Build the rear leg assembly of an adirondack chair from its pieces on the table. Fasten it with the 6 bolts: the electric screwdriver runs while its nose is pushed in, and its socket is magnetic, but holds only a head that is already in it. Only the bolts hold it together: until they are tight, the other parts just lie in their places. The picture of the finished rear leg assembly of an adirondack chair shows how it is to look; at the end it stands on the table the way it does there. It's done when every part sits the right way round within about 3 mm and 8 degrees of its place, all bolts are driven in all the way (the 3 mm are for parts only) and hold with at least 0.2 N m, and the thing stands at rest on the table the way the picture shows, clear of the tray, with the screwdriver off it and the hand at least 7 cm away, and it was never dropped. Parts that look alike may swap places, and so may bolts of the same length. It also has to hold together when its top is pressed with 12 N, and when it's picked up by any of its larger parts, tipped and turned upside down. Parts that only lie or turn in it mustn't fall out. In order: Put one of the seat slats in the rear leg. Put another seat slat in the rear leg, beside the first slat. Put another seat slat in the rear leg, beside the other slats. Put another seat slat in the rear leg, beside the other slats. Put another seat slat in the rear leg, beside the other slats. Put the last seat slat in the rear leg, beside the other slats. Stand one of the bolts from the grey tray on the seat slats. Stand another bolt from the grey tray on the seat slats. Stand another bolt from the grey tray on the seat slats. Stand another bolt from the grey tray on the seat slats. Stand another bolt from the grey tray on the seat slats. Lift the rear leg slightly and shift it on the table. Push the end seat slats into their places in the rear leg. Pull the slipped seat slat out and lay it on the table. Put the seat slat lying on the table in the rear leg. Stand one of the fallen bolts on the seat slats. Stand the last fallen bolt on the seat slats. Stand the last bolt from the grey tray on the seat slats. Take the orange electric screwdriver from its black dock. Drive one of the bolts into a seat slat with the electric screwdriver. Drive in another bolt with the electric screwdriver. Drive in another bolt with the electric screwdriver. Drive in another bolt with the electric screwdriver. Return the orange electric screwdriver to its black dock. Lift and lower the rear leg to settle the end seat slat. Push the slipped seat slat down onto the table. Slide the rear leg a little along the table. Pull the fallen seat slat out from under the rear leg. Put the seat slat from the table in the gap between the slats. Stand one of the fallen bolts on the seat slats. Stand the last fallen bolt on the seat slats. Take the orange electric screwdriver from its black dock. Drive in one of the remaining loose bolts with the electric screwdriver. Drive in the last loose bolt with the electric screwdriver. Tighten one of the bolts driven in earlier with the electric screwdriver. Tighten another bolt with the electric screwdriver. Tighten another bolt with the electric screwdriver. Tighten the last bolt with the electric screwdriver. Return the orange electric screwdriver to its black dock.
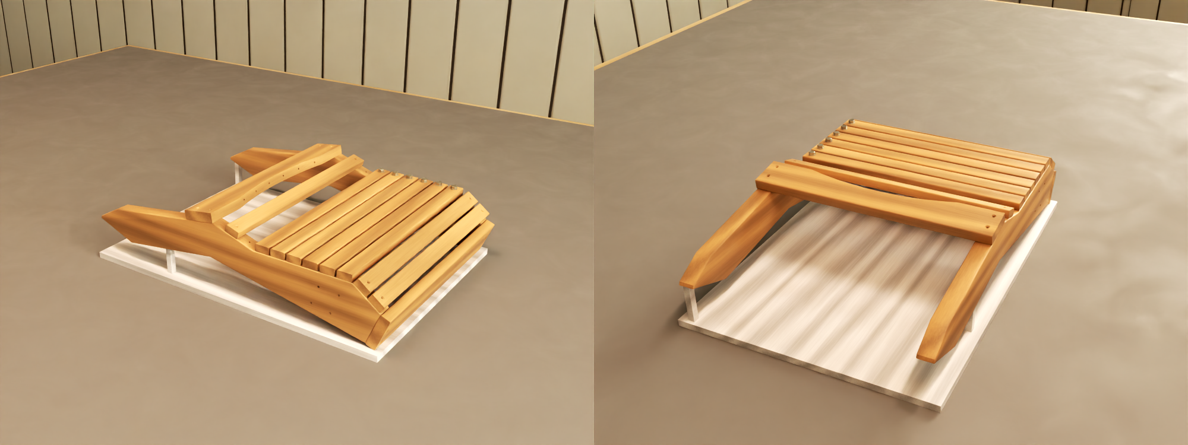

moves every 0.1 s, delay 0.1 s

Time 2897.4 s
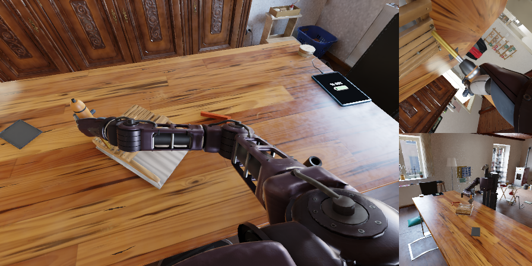C554 R423598340457510590412519456000t516558595i518562605m504535603r490547601l476556592e526596313 E476553

R499496498
hold
R500498499
hold
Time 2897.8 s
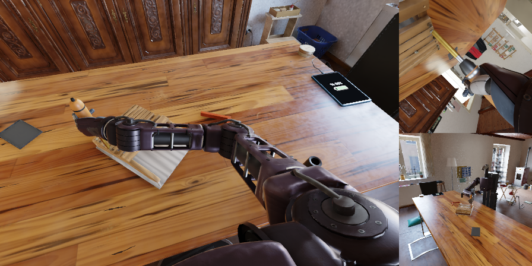C554 R422597340457510590412519456000t516558595i518562605m504535603r490547601l477555592e525596314 E476553

Rt504526476
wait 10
R499498499
R499496499
R500494498
R500493498
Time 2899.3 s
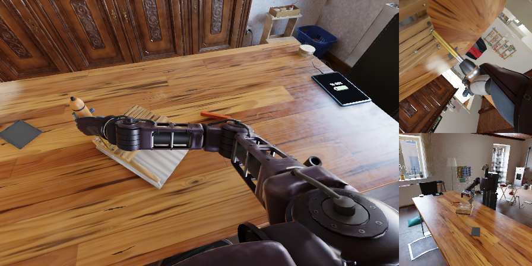C554 R422597340457510590412519456000t516558595i518562605m504535603r490547601l477555592e525595314 E476553

R500494498
hold
hold
Rl499500500
